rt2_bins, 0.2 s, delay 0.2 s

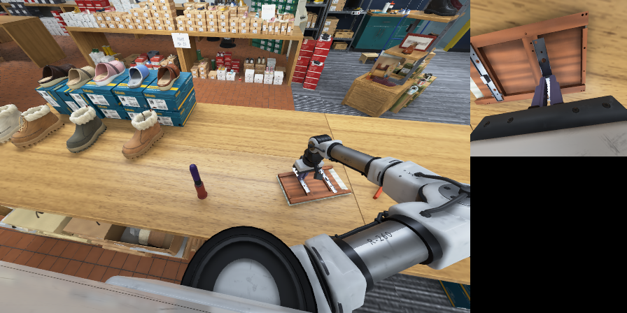R 698 -237 67, 0 -1 -100, -39 92 -1, 7. Base. Head 9 50. Camera 246 12 705, 64 10 -77, 16 -99 0

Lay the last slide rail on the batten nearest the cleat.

0 127 125 124 128 128 127 254 128 128 128 128 128
